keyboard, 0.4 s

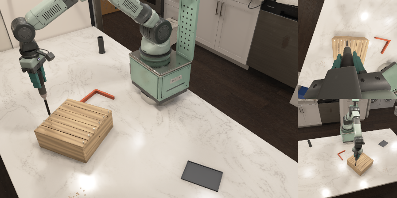R -442 621 895, 1 100 0, 16 0 99, 34. Camera 913, 0 62 78, 100 0 0

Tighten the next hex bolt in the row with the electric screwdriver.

> x34
